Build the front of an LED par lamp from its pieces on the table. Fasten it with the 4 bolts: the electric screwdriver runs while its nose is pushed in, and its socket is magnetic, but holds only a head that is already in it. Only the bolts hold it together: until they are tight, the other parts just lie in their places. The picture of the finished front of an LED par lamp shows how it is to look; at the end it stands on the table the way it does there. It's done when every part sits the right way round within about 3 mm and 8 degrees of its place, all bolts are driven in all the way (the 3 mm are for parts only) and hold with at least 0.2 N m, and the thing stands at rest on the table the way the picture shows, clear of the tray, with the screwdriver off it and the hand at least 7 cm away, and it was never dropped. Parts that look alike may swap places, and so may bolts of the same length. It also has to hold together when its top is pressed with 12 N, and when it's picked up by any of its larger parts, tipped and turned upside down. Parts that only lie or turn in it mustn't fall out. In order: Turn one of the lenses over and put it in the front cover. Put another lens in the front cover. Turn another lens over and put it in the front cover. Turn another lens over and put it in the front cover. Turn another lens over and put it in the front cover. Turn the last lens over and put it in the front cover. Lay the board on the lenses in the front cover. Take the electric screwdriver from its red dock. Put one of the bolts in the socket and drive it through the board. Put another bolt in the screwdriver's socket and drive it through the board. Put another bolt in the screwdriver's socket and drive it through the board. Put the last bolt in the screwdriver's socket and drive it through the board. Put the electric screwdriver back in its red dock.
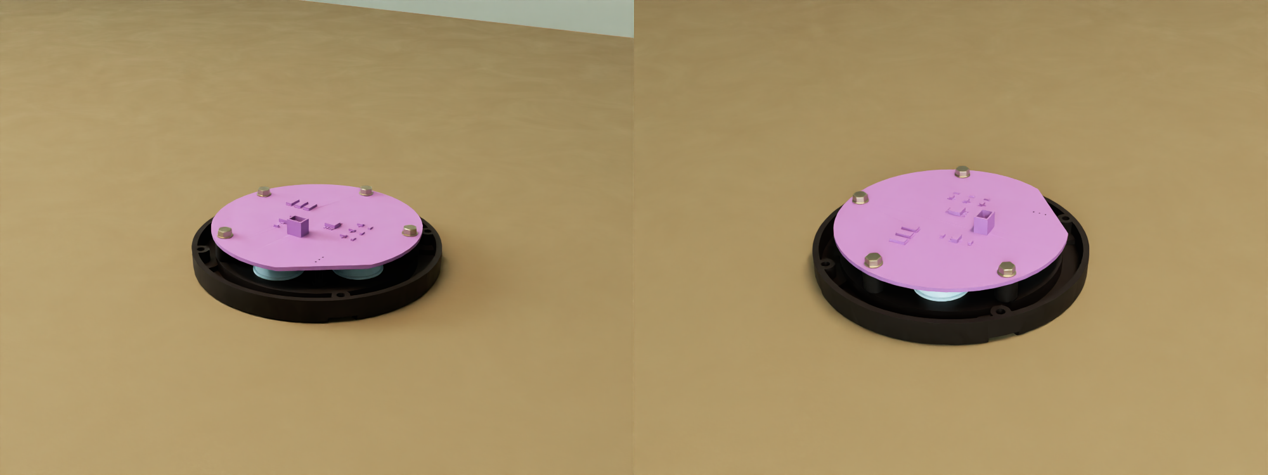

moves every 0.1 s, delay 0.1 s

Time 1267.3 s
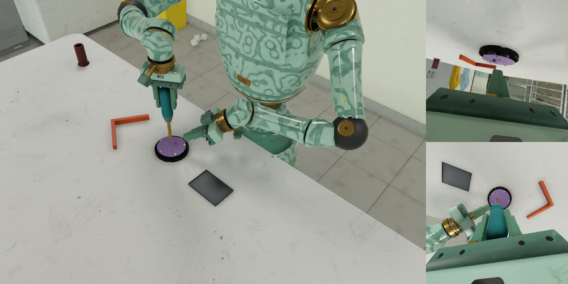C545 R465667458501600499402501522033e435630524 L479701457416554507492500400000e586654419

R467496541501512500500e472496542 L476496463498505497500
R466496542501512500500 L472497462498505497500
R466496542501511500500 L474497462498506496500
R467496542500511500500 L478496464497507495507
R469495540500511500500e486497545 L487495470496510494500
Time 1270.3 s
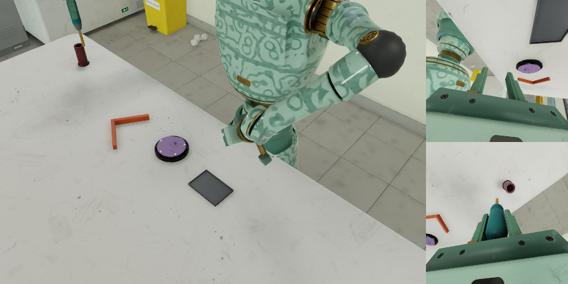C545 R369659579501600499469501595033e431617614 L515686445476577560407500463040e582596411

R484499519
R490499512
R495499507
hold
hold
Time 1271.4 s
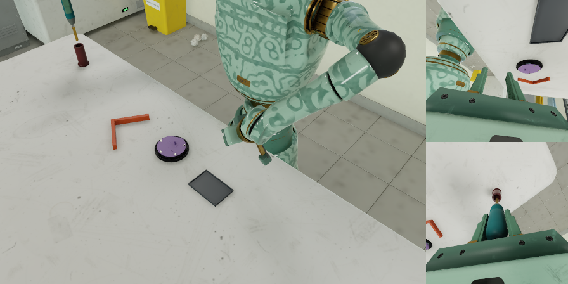C545 R363659587500600500468500595033e430617612 L515686445476576560407500463040e582596411

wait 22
R501499500
R501501500
R500504500
R500509500
R500516500
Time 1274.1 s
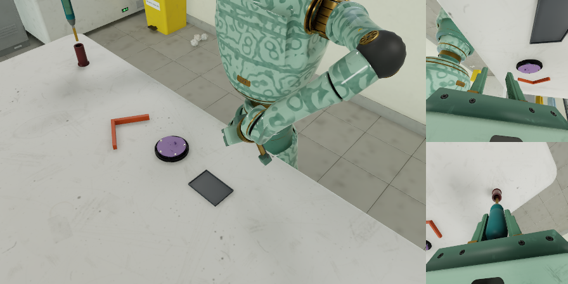C545 R362661587500600500468500595033e430618613 L515686445476576560407500463040e582596411

R500523500
R500528501
R501530501
R501530501
R501525500
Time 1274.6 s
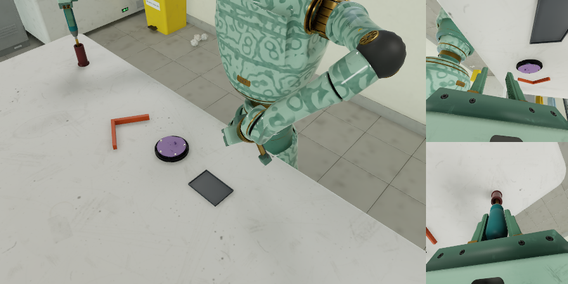C545 R362675587500600500468500595033e431620613 L515686445476576560407500463040e582596411

R501520500
R500513500
R501508500
R501504500
R501502500
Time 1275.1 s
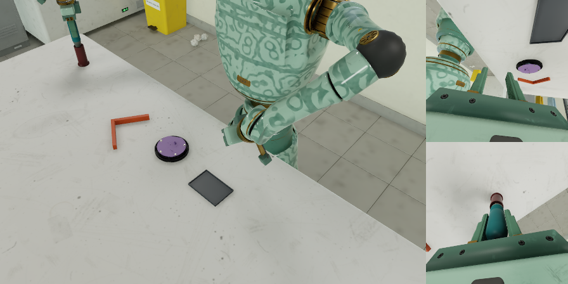C545 R362684587500600500468500595033e431622613 L515686445476576560407500463040e582596411

hold
R500500500500500500523
hold
hold
hold
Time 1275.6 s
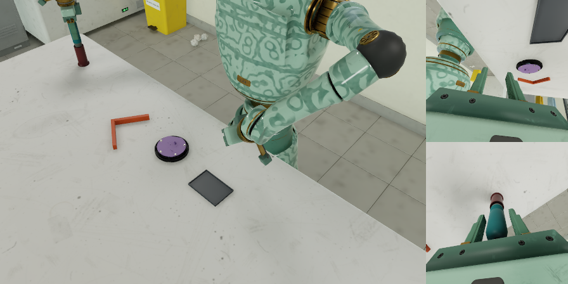C545 R362685587500600500468500595056e430622613 L515686445476576560407500463040e582596411

hold
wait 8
R500496500
R500492500
R500484501
R500476501
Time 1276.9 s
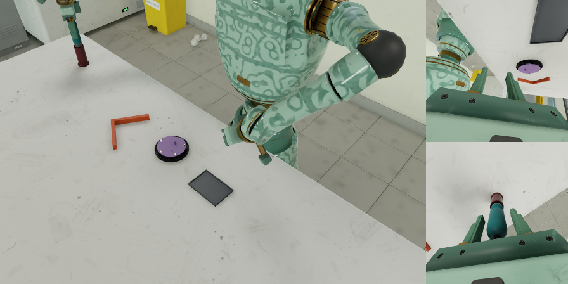C545 R362680587500600500468500595056e431621613 L515686445476576560407500463040e582596411

R500468500
R501464500
R501466500
R501472501
R500481500
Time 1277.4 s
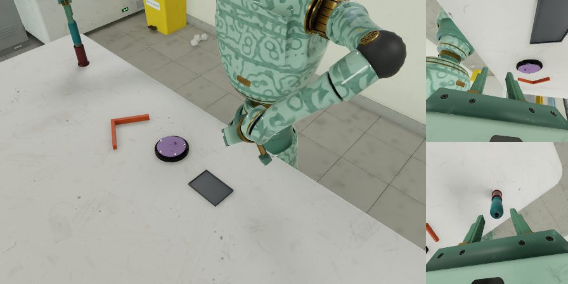C545 R362664587500600500468500595056e430618613 L515686445476576560407500463040e582596411

R500488500
R500494500
hold
hold
hold
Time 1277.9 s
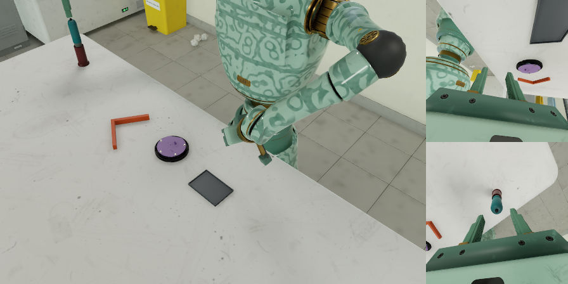C545 R362661587500600500468500595056e430618612 L515686445476576560407500463040e582596411

hold
hold
hold
hold
hold
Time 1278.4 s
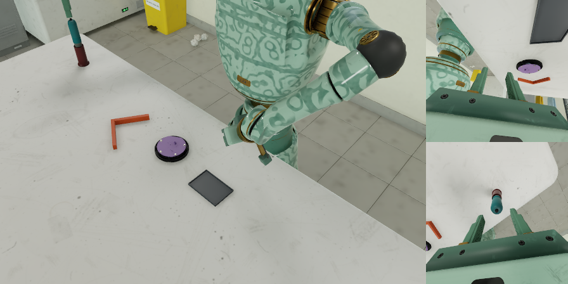C545 R362661587500600500468500595056e430618612 L515686445476576560407500463040e582596411

done
